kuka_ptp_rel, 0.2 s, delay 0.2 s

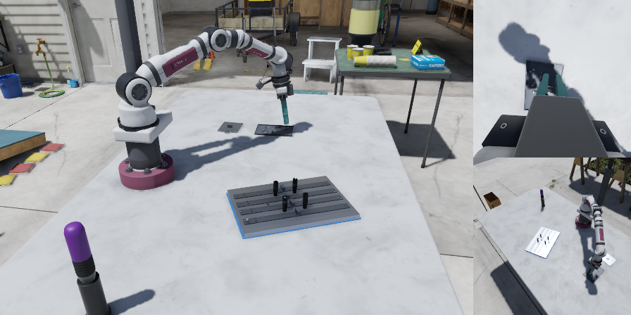R joints -48 65 51 -29 69 30, 408 400 816, 16 -3 -99, 6 -100 4, 14. Camera 501 -946 1355, -19 87 -46, 98 20 -3

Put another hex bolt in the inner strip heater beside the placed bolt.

PTP_REL {A1 -0.27, A2 1.27, A3 -1.05, A4 0.29, A5 -0.14, A6 0.46}
